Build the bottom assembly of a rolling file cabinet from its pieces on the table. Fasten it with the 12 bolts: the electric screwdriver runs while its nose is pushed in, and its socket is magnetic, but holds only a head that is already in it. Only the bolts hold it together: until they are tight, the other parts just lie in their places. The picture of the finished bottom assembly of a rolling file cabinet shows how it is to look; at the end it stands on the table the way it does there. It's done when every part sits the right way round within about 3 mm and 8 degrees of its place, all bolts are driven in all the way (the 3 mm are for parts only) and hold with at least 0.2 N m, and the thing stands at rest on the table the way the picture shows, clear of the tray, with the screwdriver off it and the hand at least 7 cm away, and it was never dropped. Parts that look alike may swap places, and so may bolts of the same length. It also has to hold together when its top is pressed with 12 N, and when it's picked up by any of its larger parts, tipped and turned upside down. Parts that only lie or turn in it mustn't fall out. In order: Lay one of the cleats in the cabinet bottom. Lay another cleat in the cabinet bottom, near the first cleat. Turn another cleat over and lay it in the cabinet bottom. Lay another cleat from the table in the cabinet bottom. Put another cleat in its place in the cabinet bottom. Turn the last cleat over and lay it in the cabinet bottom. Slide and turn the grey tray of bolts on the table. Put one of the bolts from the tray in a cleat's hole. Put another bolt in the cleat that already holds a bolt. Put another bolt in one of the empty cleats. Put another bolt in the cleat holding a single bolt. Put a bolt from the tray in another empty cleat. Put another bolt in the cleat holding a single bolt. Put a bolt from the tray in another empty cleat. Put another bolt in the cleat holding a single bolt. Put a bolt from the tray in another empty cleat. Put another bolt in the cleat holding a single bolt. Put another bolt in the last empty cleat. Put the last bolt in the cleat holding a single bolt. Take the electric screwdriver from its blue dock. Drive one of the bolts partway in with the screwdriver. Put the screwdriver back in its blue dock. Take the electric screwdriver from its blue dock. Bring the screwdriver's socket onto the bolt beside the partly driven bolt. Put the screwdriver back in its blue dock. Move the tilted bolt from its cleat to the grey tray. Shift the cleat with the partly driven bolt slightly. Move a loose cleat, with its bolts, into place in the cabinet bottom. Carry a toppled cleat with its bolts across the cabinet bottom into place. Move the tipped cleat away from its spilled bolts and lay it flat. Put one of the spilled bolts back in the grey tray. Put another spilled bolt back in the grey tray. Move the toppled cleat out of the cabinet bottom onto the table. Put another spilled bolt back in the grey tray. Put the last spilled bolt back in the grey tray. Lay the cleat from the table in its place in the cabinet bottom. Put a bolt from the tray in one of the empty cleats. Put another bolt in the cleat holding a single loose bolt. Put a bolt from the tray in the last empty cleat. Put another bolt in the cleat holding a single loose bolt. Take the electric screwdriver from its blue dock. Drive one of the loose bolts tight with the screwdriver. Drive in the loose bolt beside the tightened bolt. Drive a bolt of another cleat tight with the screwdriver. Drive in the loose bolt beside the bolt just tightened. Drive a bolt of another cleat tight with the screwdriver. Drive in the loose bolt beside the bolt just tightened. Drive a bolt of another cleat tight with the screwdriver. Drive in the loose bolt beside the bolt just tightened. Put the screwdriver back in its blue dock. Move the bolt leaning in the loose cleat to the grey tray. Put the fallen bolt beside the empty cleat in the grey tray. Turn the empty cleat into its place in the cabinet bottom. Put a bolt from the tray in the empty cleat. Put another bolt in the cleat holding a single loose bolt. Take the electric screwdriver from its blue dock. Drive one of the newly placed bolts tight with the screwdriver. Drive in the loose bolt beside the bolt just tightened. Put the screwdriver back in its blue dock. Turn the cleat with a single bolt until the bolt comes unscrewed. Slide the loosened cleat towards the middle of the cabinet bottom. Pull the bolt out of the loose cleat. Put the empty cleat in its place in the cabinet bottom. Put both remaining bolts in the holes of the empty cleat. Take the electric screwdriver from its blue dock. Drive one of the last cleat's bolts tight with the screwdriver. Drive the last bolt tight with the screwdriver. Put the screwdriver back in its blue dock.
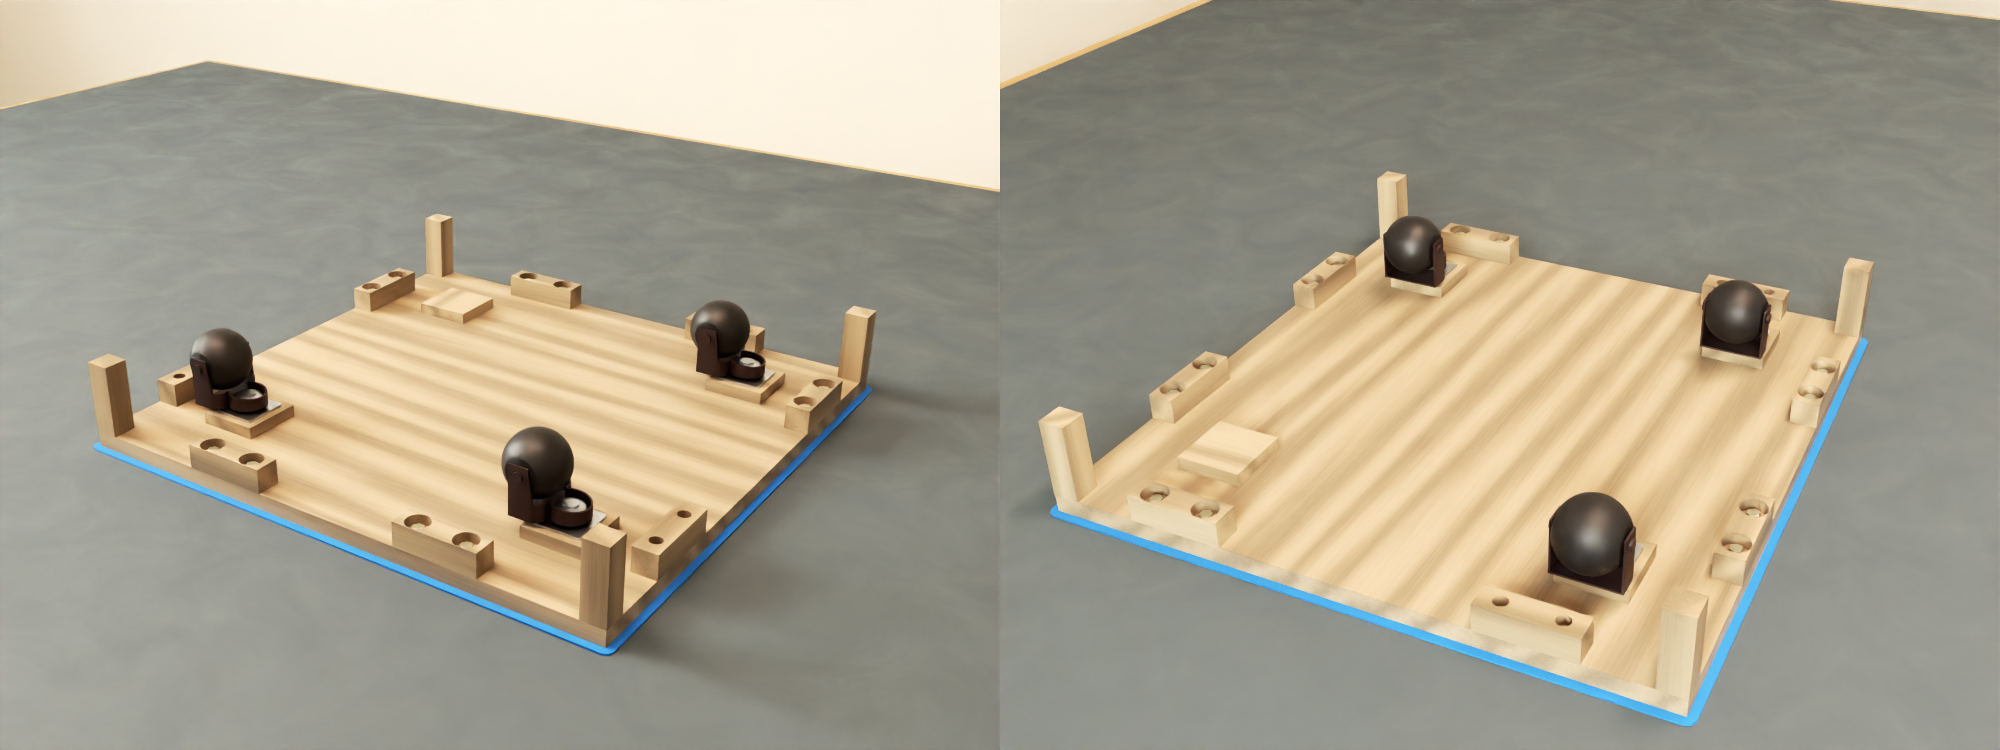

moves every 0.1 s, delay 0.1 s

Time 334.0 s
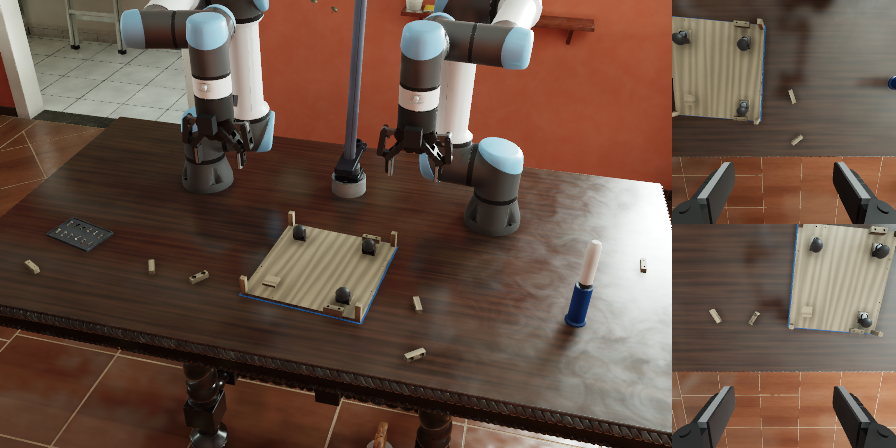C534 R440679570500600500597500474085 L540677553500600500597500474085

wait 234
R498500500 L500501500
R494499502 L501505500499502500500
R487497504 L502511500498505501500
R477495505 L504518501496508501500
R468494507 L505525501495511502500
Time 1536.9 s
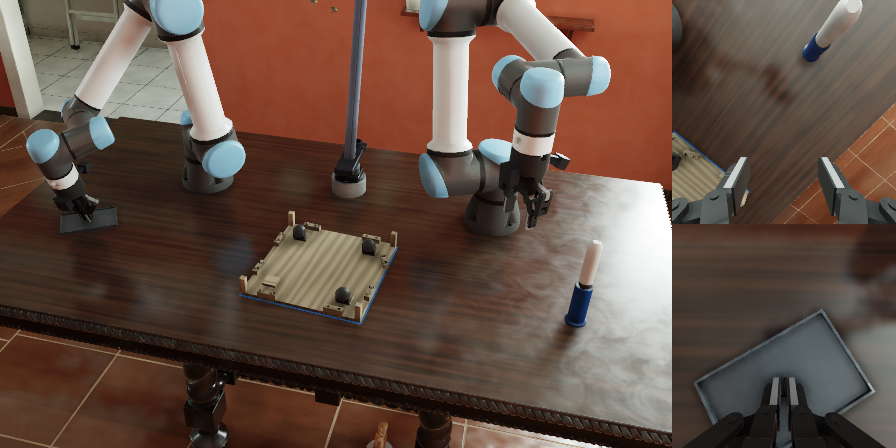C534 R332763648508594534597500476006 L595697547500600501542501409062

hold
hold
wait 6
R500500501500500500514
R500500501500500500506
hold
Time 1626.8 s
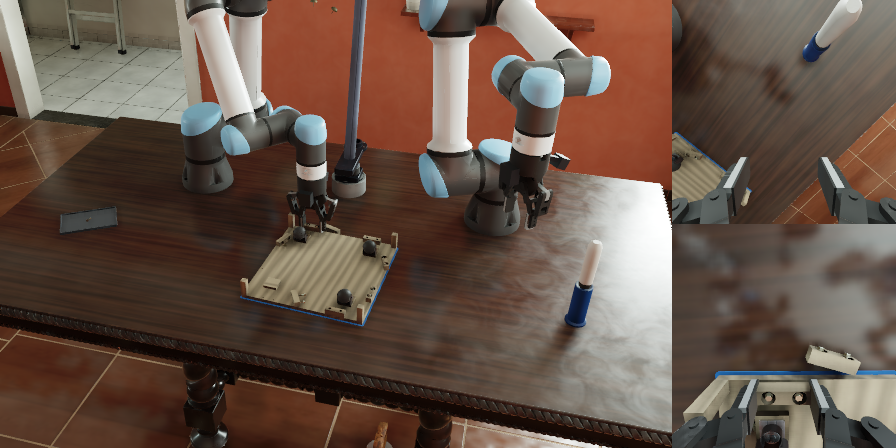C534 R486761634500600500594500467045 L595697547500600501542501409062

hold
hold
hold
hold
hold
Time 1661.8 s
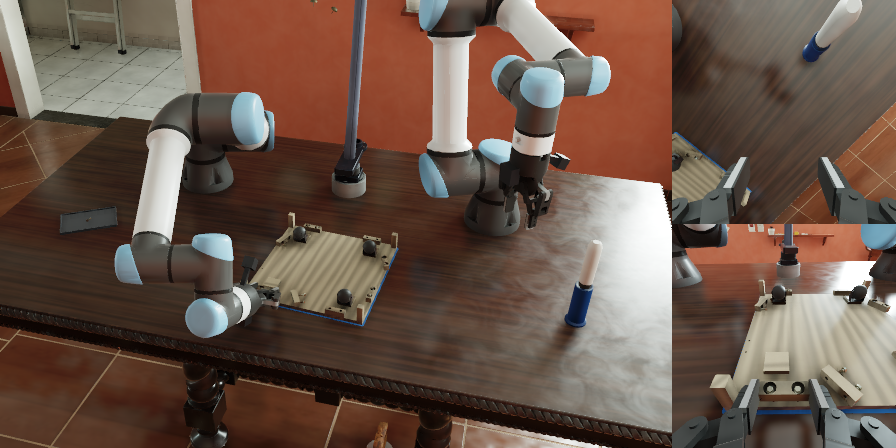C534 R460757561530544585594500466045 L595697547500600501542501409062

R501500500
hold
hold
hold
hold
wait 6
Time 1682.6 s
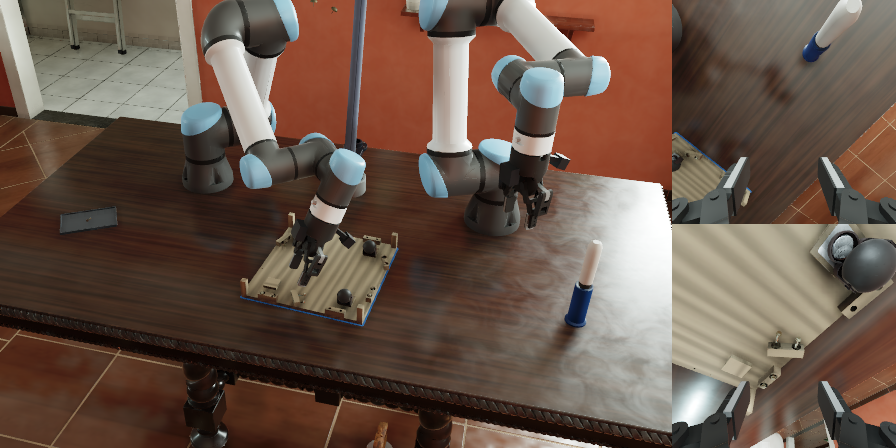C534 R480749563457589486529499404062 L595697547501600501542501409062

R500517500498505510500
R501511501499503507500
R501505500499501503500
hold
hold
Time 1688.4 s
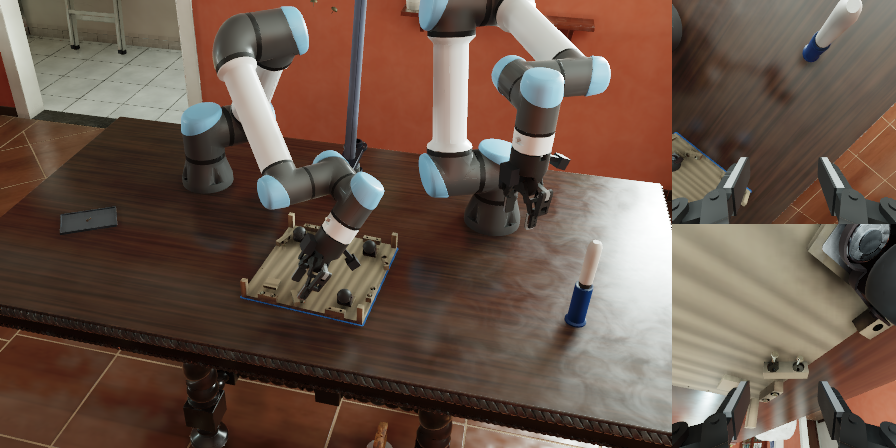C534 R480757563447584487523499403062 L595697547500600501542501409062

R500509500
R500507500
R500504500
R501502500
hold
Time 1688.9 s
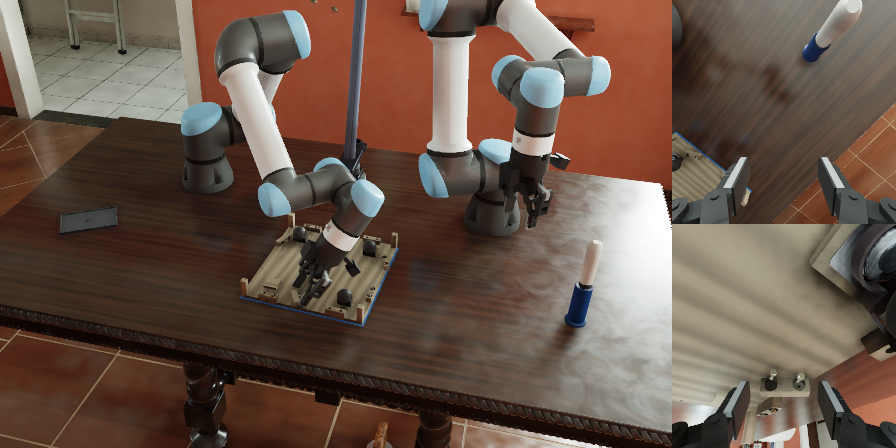C534 R480761563447584487523499403062 L595697547500600501542501409062

R500500500
R500500500500500500472
hold
R500500500
hold
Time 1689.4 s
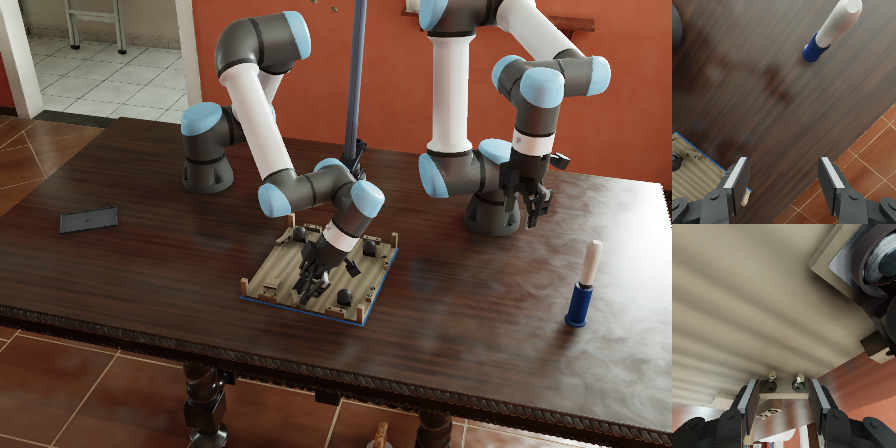C534 R481761563447584487523499403045 L595697547500600501542501409062

hold
hold
hold
hold
hold
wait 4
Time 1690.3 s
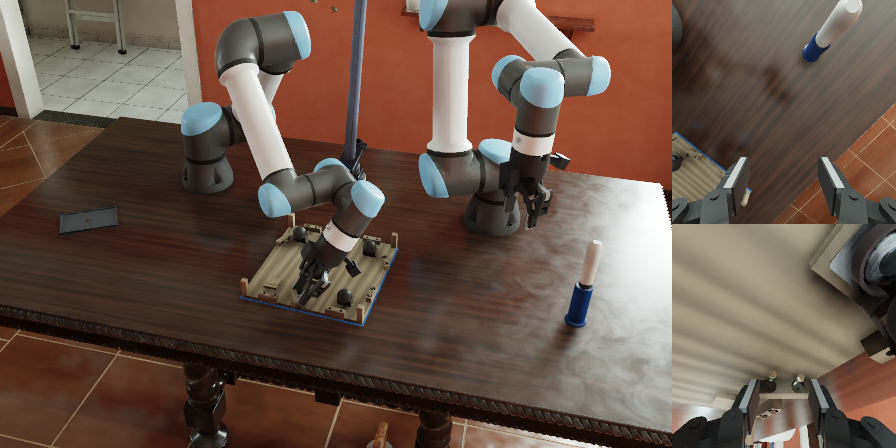C534 R480761563447584487523499403045 L595697547500600501542501409062

hold
hold
hold
hold
hold
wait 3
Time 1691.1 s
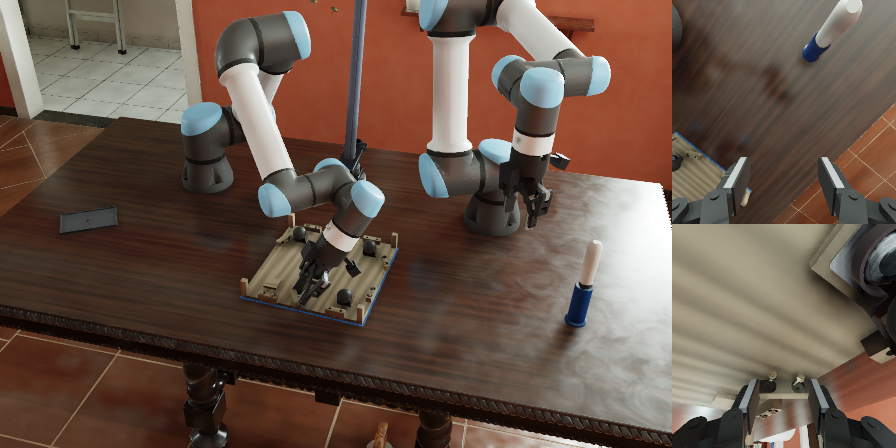C534 R480761563447584487523499403045 L595697547500600501542501409062

hold
hold
hold
hold
hold
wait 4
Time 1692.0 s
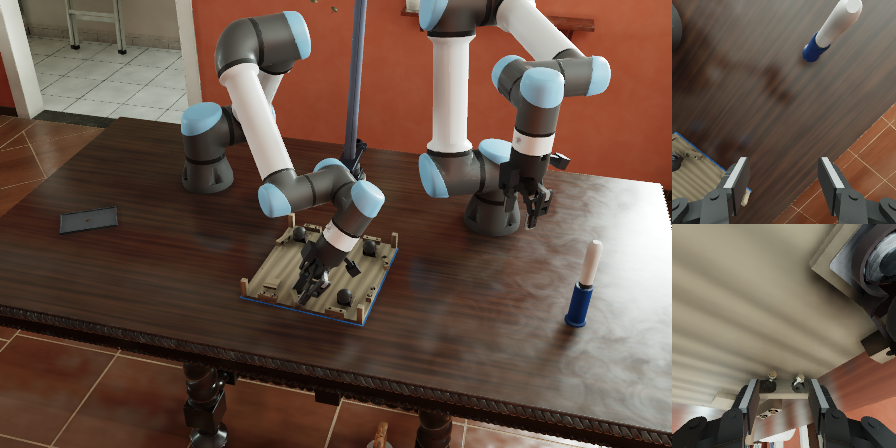C534 R480761563447584487523499403045 L595697547500600501542501409062

hold
hold
hold
hold
hold
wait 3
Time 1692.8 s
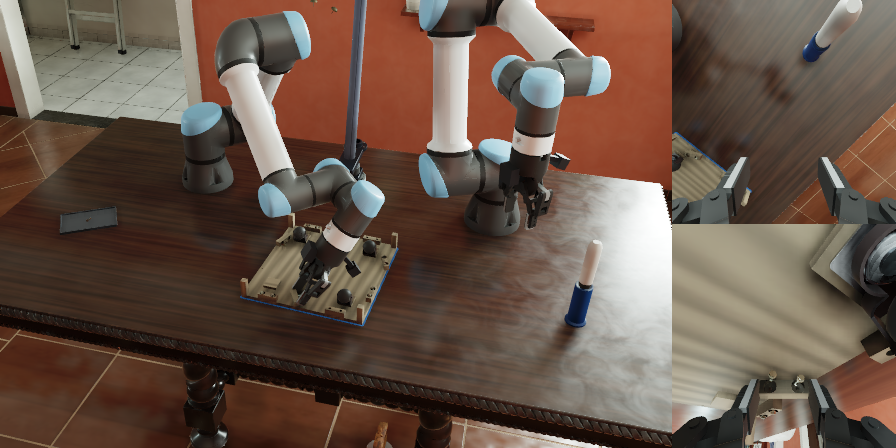C534 R480761563447584487523499403045 L595697547500600501542501409062

hold
hold
hold
hold
hold
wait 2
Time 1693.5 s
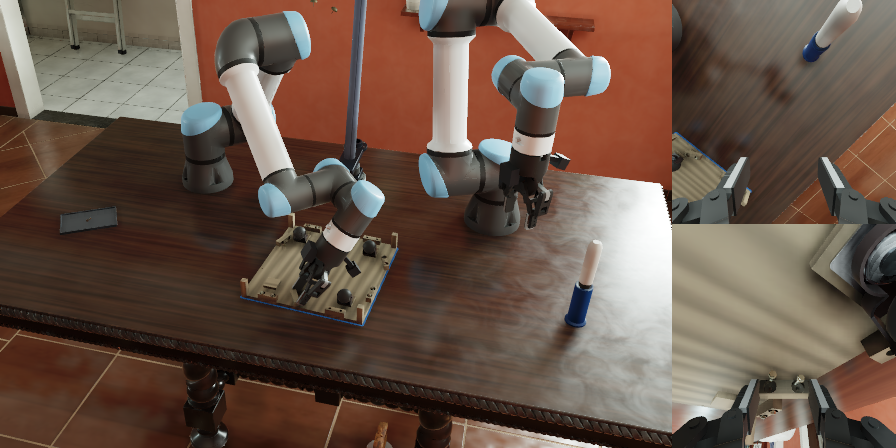C534 R480761563447584487523499403045 L595697547500600501542501409062

hold
hold
hold
hold
hold
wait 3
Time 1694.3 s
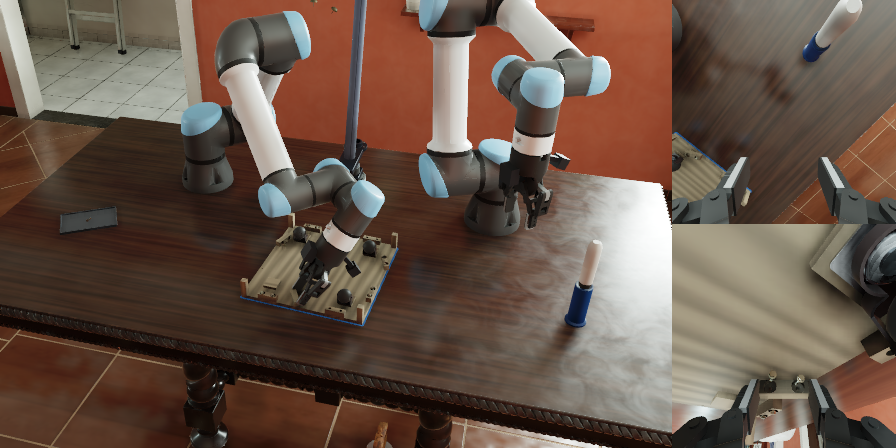C534 R480761563447584487523499403045 L595697547500600501542501409062

hold
hold
hold
hold
hold
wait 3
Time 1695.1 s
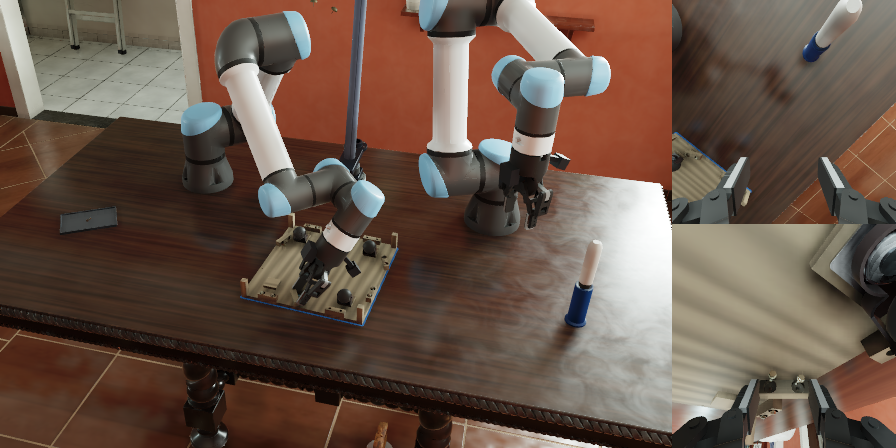C534 R480761563447584487523499403045 L595697547500600501542501409062

R499500500
hold
R498500500
R497500499
R497500499
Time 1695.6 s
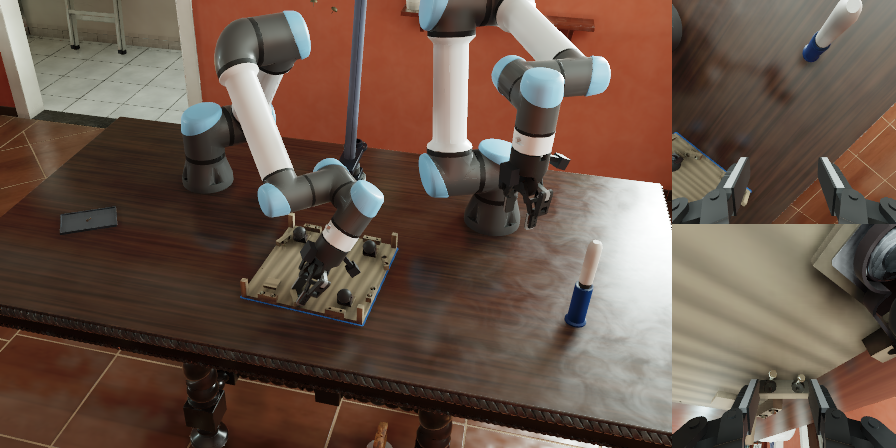C534 R480761563447584487523499403045 L595697547500600501542501409062

R497500499
R497500499
R497501499
R498501499
hold
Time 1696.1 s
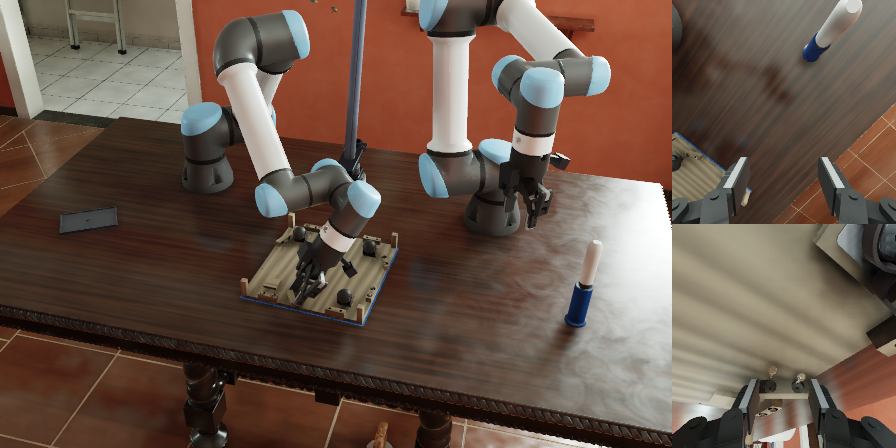C534 R478761563447584487523499403045 L595697547500600501542501409062

hold
hold
hold
hold
hold
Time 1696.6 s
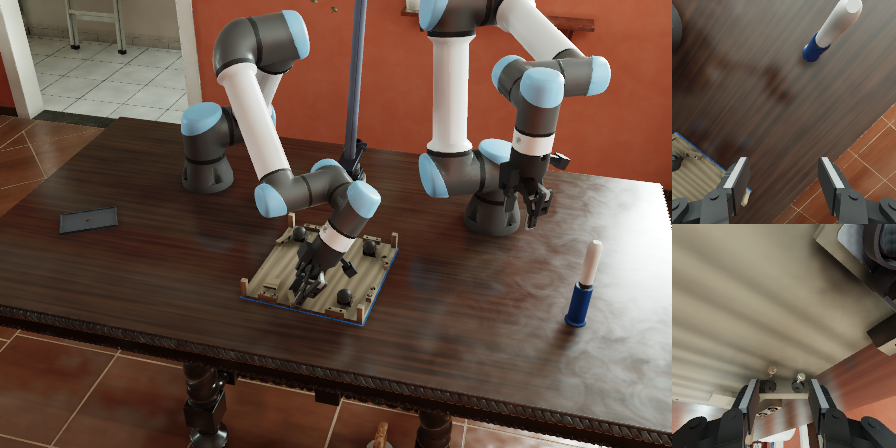C534 R478761563447584487523499403045 L595697547500600501542501409062

hold
hold
hold
hold
hold
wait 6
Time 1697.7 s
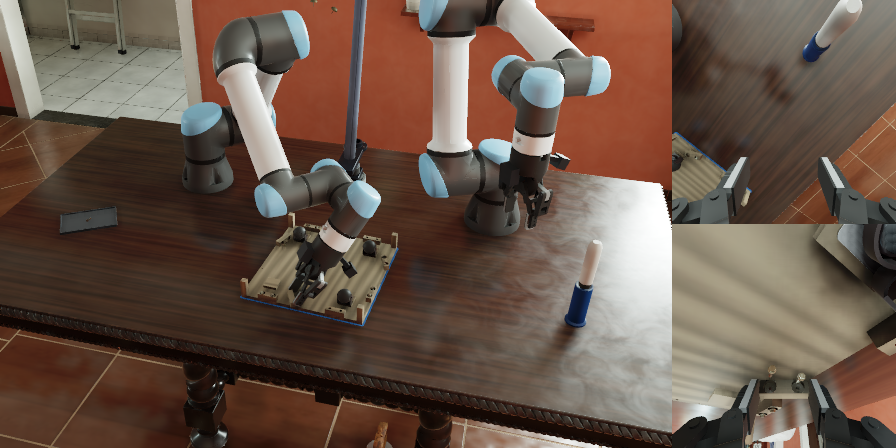C534 R478761563447584487523499403045 L595697547500600501542501409062

hold
hold
hold
hold
hold
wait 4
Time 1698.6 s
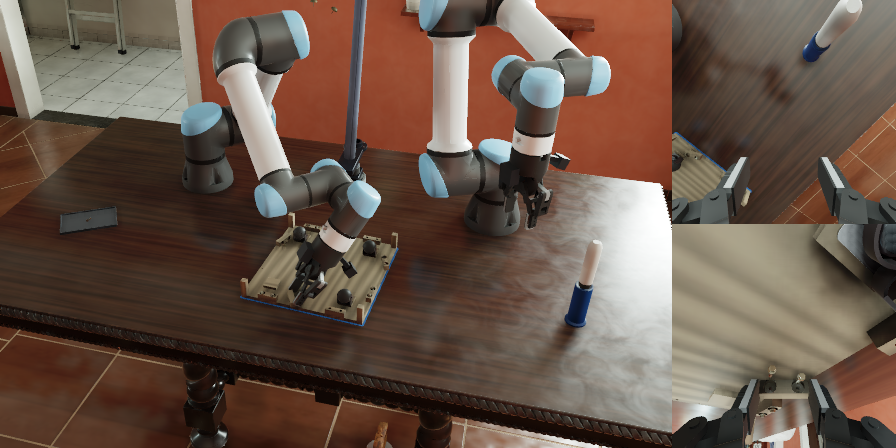C534 R478761563447584487523499403045 L595697547500600501542501409062

hold
hold
hold
hold
hold
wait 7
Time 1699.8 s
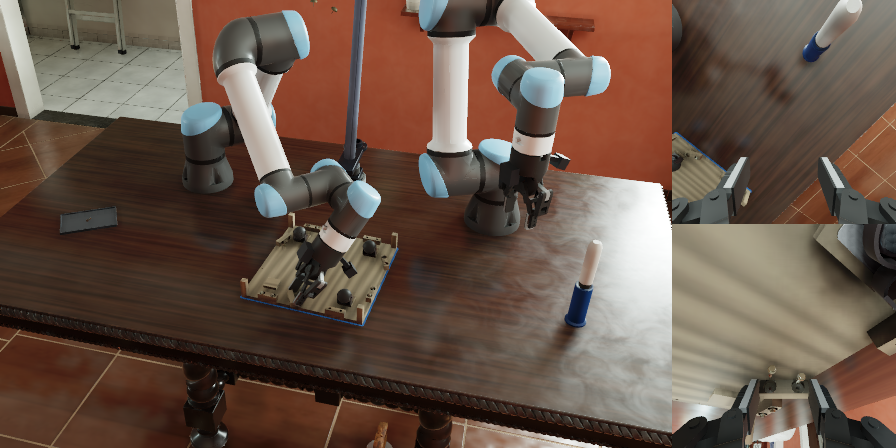C534 R478761563447584487523499403045 L595697547500600501542501409062

hold
hold
hold
hold
hold
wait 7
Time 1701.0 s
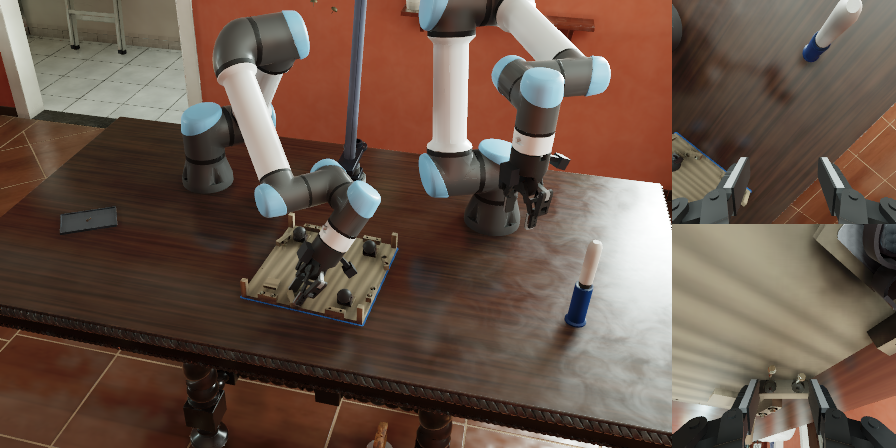C534 R478761563447584487523499403045 L595697547500600501542501409062

R500498500
R500495500
R499490500500501498500
R497488502501502496500
R495487504502503493500
R494487507503504490500
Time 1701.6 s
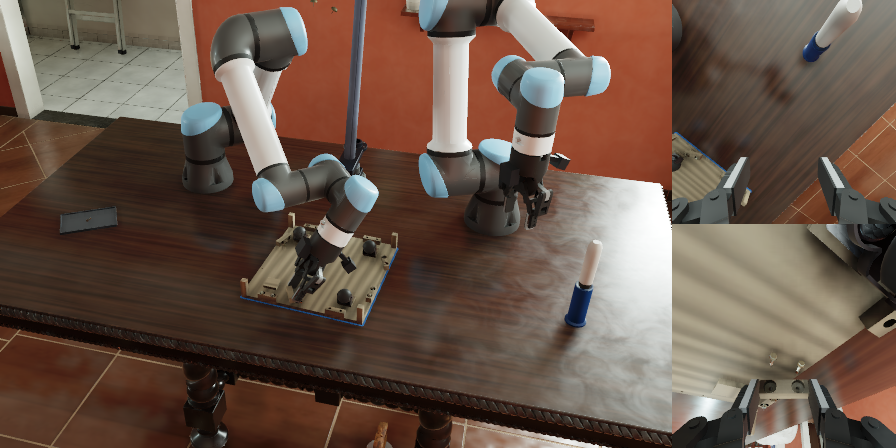C534 R477757563451586488522499402045 L595697547500600501542501409062

R492489509503505486500
R491491510503506484500
R491492511503506482500
R491492511503507482500
R490493511503507482500
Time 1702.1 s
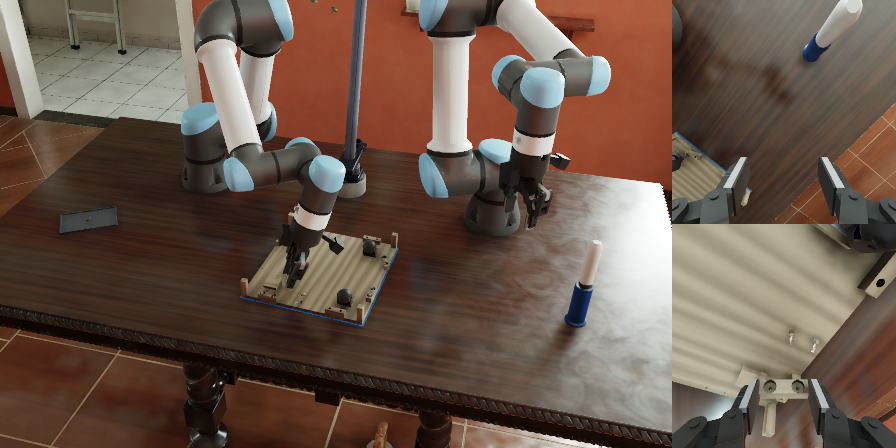C534 R473751568475597496512499401045 L595697547500600501542501409062

R490494511502506482500
R489495512501506481500
R489497512501507481500
R489499512501507482500
R488500512500506482500
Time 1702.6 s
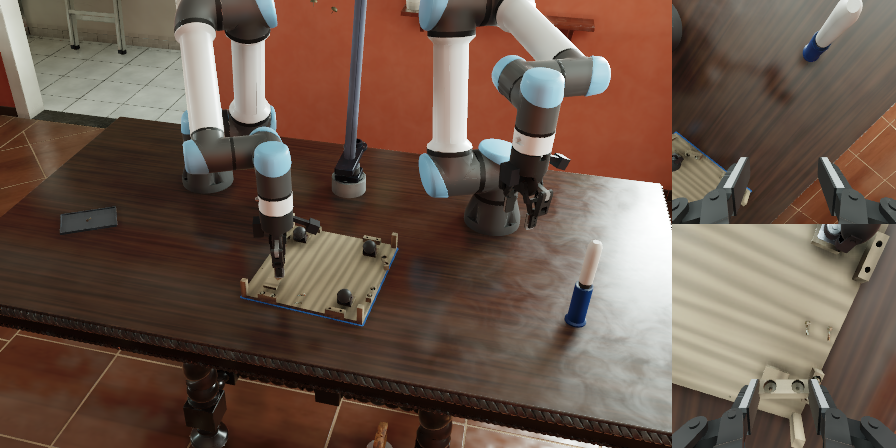C534 R468749575508600499499499400045 L595697547500600501542501409062

R488500512499506482500
R489500511499506482500
R489501511499506482500
R489503511499506482500
R490505511498507482500
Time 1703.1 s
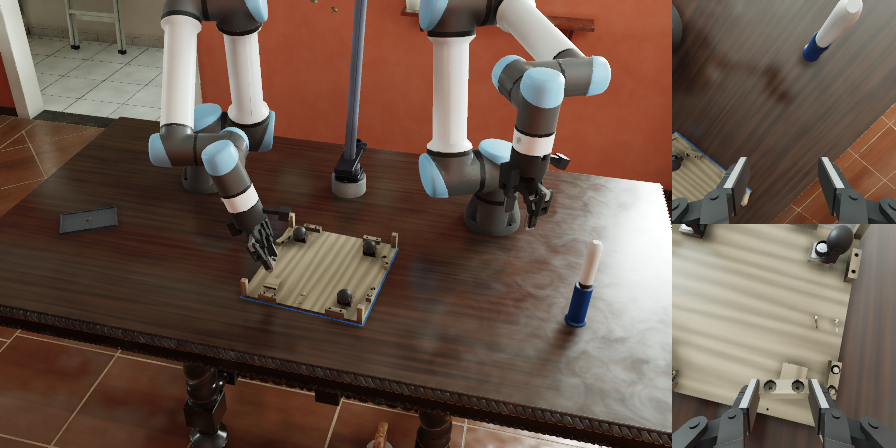C534 R461749581540591494487499401045 L595697547500600501542501409062

R490506511497507482500
R490508510497506483500
R490510509497506483500
R491511509497506482500
R492511509496506483500
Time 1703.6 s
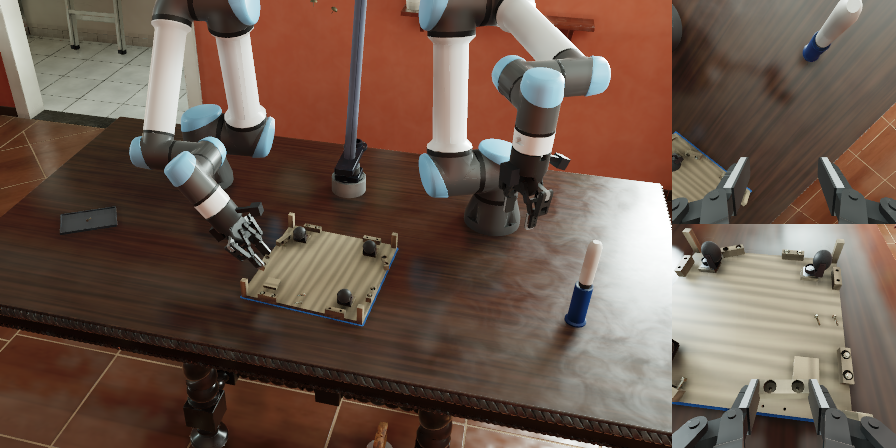C534 R457752586563576484476499403045 L595697547500600501542501409062

R492509508496505486500
R493507506496504488500
R496505504497503491500
R498504503498502494500
hold
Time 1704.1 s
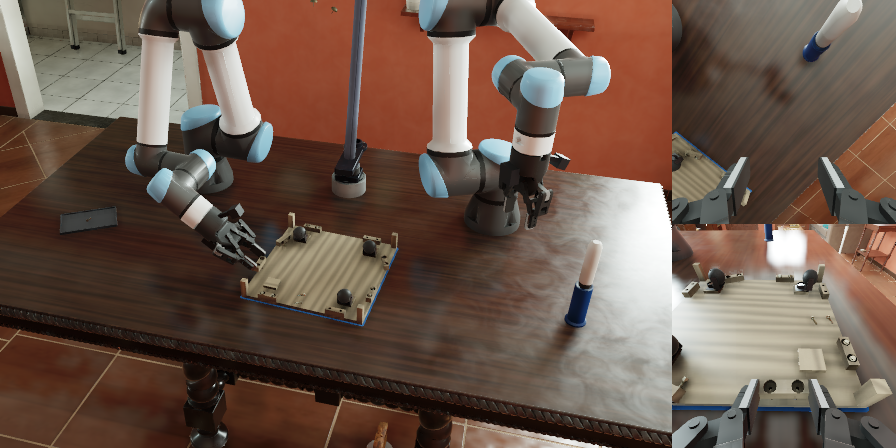C534 R453756590578556472467499405045 L595697547500600501542501409062

hold
hold
hold
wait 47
R500502500
R500505500
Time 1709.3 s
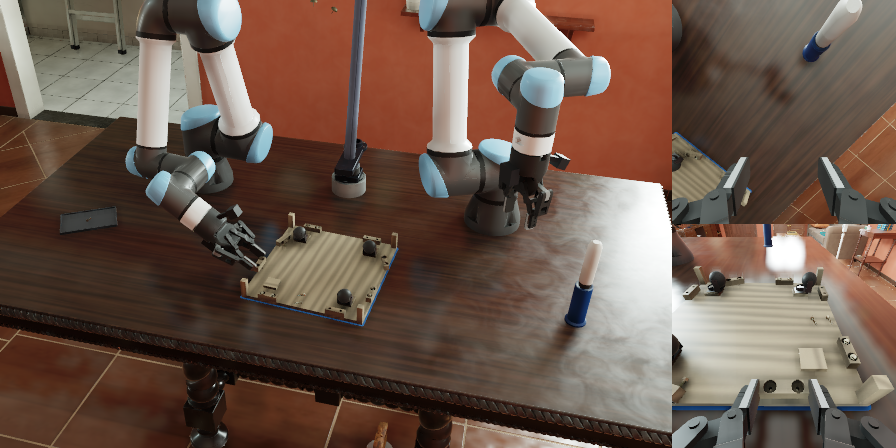C534 R453756590579555472467499406045 L595697547500600501542501409062

R500506499
R500505499
R500505499
R500506500
R500506500
